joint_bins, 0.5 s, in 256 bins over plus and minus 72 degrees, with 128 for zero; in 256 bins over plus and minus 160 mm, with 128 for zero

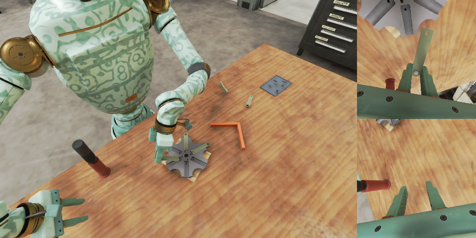R joints 49 62 -34 93 131 -110 -18, 477 -348 155, -1 47 -88, 96 -25 -14, 39. L joints 57 8 -58 96 84 -101 -21, 470 -77 119, 10 -46 -88, 85 -42 32, 17. Torso joints 294. Base. Camera 772 -174 712, -51 34 -79, 63 77 -7

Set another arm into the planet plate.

117 127 132 124 95 121 70 89 138 109 110 96 129 101 175 0 128 128 128 128
